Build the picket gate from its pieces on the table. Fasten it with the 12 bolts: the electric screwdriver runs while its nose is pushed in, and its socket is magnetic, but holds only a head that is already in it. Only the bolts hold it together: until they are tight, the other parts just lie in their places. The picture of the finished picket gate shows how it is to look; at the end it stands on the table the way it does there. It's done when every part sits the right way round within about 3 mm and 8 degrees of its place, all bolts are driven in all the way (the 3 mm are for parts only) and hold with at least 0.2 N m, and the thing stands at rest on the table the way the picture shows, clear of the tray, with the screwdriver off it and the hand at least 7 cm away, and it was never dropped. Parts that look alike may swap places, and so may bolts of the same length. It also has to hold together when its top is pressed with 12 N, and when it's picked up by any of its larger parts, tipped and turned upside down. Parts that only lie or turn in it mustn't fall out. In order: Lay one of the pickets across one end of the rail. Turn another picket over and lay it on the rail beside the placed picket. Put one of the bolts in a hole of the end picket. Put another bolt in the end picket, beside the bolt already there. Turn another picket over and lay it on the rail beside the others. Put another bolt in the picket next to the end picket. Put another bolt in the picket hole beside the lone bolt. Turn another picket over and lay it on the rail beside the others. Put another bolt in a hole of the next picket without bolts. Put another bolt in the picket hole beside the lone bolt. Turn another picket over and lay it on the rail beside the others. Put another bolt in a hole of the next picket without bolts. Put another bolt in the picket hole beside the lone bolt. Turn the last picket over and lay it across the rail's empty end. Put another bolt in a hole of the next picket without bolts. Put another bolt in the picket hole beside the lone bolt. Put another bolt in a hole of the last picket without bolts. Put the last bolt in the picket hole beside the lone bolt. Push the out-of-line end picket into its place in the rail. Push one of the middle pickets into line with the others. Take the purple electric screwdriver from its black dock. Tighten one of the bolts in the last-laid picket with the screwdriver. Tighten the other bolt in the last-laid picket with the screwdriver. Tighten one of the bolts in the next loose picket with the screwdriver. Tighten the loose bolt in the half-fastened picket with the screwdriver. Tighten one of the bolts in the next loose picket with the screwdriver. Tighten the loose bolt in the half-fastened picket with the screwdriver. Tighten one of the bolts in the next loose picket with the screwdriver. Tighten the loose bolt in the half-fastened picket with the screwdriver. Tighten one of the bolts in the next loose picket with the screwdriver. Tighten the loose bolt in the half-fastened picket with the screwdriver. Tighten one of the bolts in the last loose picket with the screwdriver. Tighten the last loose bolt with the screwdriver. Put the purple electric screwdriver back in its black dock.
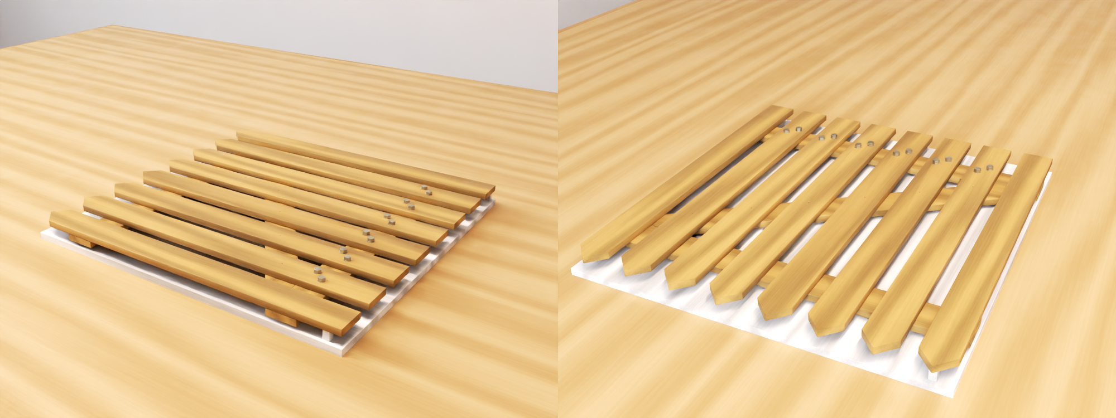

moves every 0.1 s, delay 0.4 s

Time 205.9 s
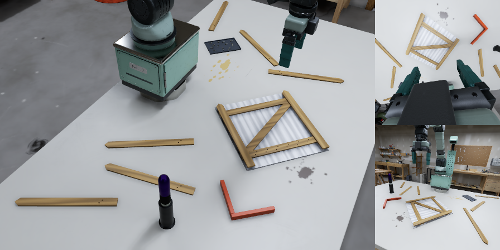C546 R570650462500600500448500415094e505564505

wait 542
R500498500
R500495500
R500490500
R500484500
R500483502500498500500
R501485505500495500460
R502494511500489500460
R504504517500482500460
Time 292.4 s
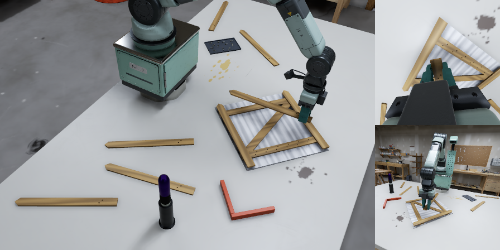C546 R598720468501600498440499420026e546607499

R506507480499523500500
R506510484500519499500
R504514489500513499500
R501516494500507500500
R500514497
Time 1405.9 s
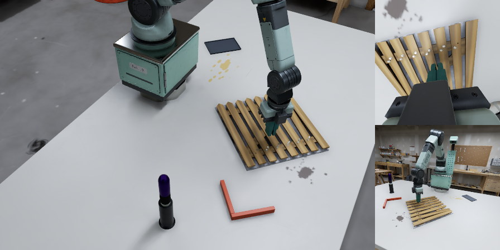C546 R564725453500600501404500474005e536599489

R497505493
hold
hold
hold
hold
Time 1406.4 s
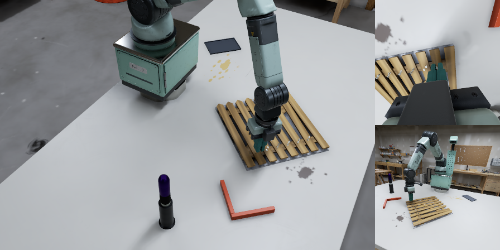C546 R555728442500600501404500472005e532602480

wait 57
R499501500
R499502500
R499504500
R500504499
R500503499
hold
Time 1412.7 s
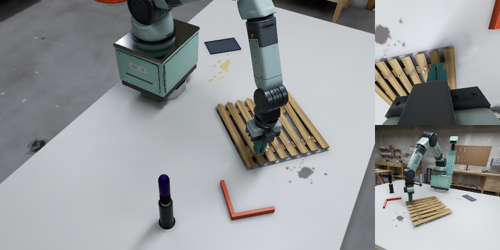C546 R555728441500600501404500472005e532602480

R500501500
hold
hold
hold
hold
hold
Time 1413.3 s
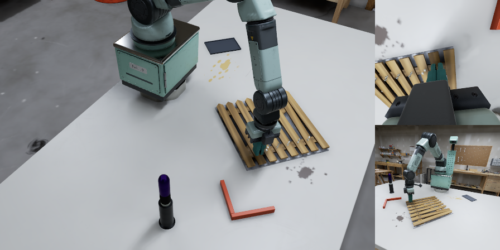C546 R555730441500600501404500472005e533603480

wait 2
R500501500
R500502500
R500503500
R500503500
R500504500
R500503500
R500503500
R500503500
R500503500
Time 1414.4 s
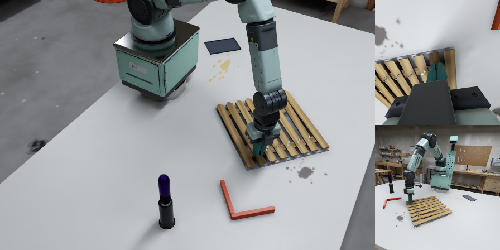C546 R555731441500600501404500472005e533604479

R500503500
R500503500
hold
hold
hold
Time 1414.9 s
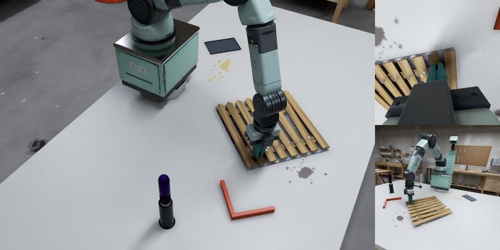C546 R555732441500600501404500472005e533605479

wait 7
R500501500
R500500500
hold
R500499500499500500514
R500499500500500500506
hold
R500500500500500500496
hold
hold
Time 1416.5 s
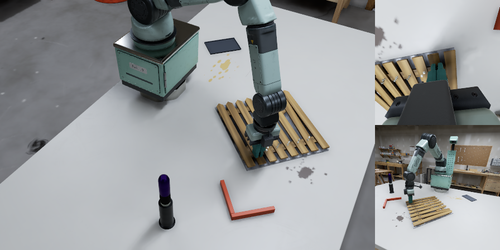C546 R555732441500600500404500472012e533605479

R500500500500500500497
hold
hold
R500500500500500500507
hold
hold
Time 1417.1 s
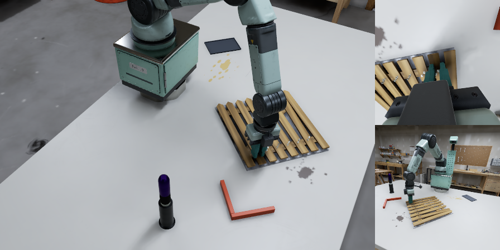C546 R555732441500600501404500472014e533605479

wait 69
R500499500
R500498500
R500495500
R500491500
R501488502
R502487506
R506488514501500501497
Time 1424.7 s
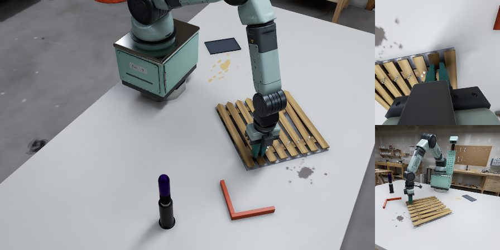C546 R555732441500600501404500472011e533604479

R512490524501500502500
R517494534501500502500
R519497540501500503497
R520499543502500503500
R520500544502499503500
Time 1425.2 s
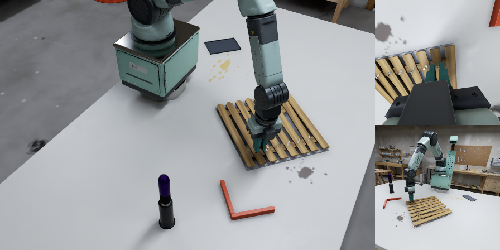C546 R557726445499600501404499472008e534599485

R520500545501499503500
R521499546501500503500
R521499545502500503500
R521500545502500503500
R520502545502500503500
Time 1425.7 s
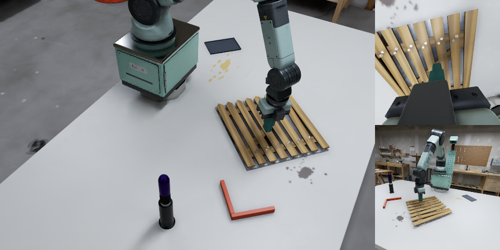C546 R566725464495600503404496472000e540598497

R520504545502500502500
R519507545502499502500
R520511544501499502500
R517514538501500502500
R513514528501500502500
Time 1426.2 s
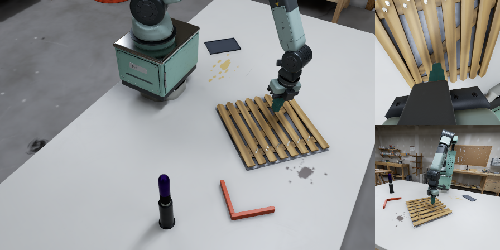C546 R577725489489599506405491472000e547600514

R508512519
R505509510
R502506503
hold
hold
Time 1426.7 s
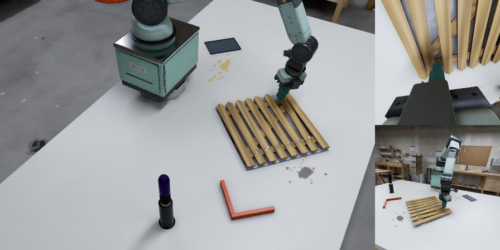C546 R586730509485599508405488471000e552607526

hold
hold
hold
hold
hold
hold
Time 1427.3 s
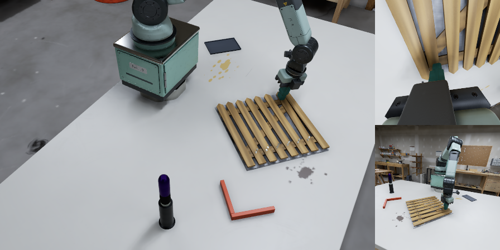C546 R587733512485598508405488470000e553609527

hold
R500501500
hold
R500502500
hold
R500502500
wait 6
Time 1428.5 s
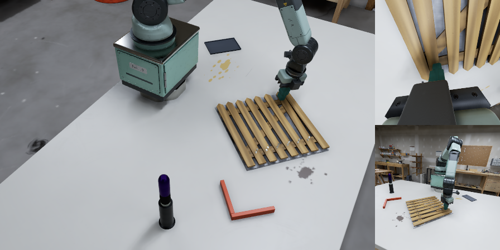C546 R587733512485599508405488470000e553609527

hold
R499502500
R498501500
R497501499
R496501499
R496502499
R496501499
R495501499
R496501499
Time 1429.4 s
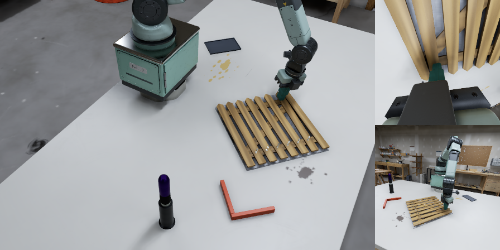C546 R587733512485599508405488470000e553609527

R496502499
R496501499
hold
hold
R499501500
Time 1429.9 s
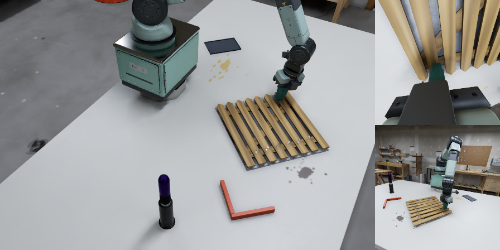C546 R585733511485599508405488470000e552608527

hold
hold
hold
hold
Re499500491
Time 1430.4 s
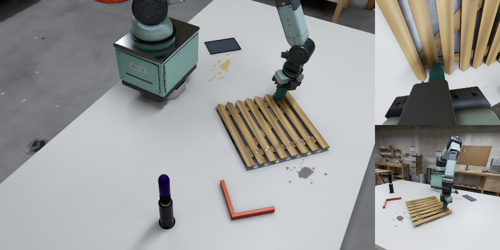C546 R584733511485599508405488470000e552608526

hold
hold
hold
hold
hold
hold
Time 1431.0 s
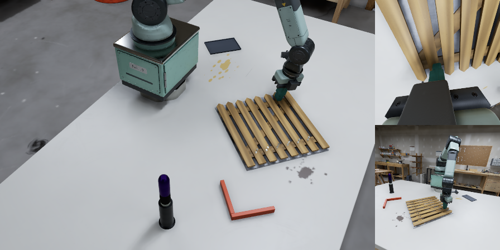C546 R584733511485599508405488470000e552607524

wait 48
R499500500
R499498500
R499495500
R500492500
R498489500
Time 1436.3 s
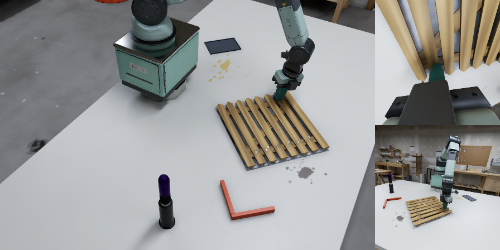C546 R584733511485599508405488470000e552607524

R496486499
R492486498
R486488496501500501500
R479492493
R472497492
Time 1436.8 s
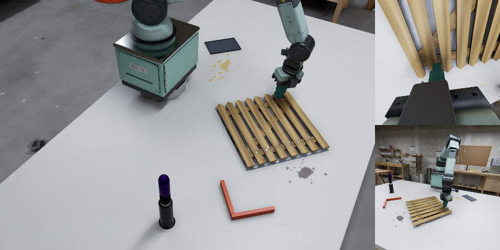C546 R583729511485599508405488470000e550603525

R471503492
R473510492
R479514494
R485516496
R492513498
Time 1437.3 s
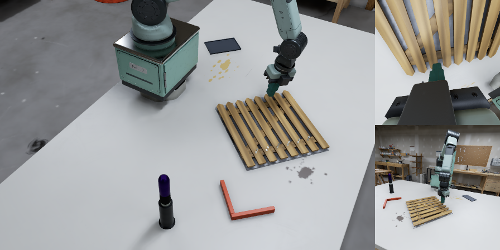C546 R572726507484598509405488470000e546597521

R496509499
R499505500
hold
hold
hold
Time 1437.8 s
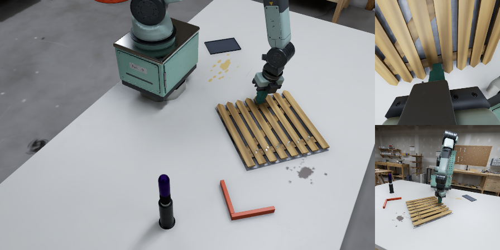C546 R565732505484598509405487470000e547600517

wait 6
R500501500
hold
R500502500
hold
hold
hold
hold
hold
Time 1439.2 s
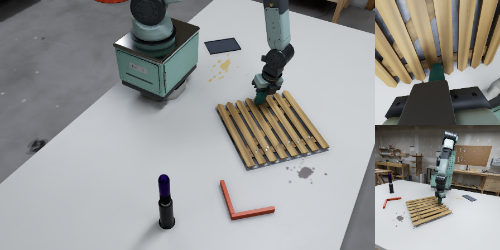C546 R565733505484598509405487470000e547600517

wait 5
R501501500
R502501500
R503501500
hold
R501501500
hold
hold
hold
hold
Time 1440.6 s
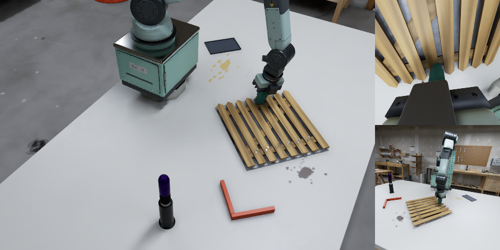C546 R565733506484598509405487470000e548601517

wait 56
R501500500
R501497500
R500493499
R499490499
R498487498500501500500
R495485495500501500540
R490484486500502500540
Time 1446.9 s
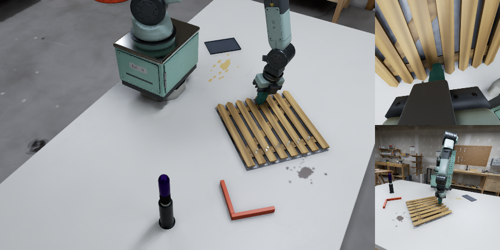C546 R566732506484598509405487470000e547599517

R485484478500502500540
R481483470499503499540
R478484465499504499534
R475485462499504499500
R473484461499504499500
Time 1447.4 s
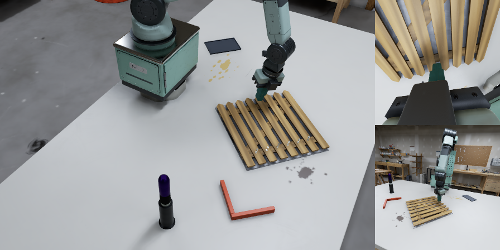C546 R563726503484598509405488472004e544594516

R473485462499504499500
R473487463499504499500
R472486461499504499500
R473484461499504499500
R472483459499504499500
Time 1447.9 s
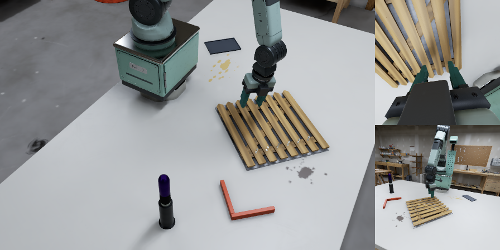C546 R552717484487599508403489478052e534586505

R472483459499504499500
R472484462499504499500
R472483461499504499500
R473484462499504499500
R474484460499504499500
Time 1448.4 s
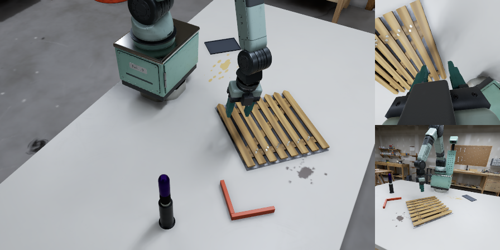C546 R537709464490599508401491486052e523580494

R474483461499504499500
R473482460498504499500
R473483460498504499500
R474484460499504499500
R473484459499504499500
